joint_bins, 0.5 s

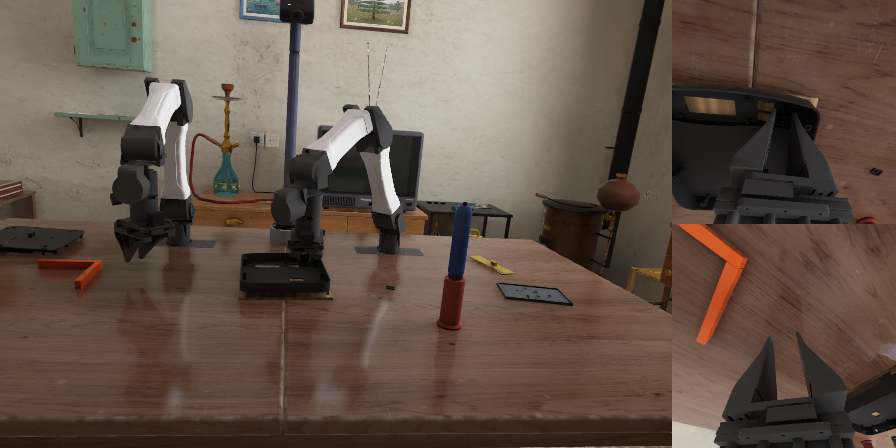R joints -1 7 114 59 89 -52, 326 -338 47, 0 1 -100, -78 63 1, 31. L joints 43 28 93 66 84 41, 268 45 28, -16 0 -99, 2 100 0, 21. Camera 1360 -9 386, -97 11 -23, 10 99 7

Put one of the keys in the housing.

128 128 128 128 128 128 106 128 128 128 127 127 128 84
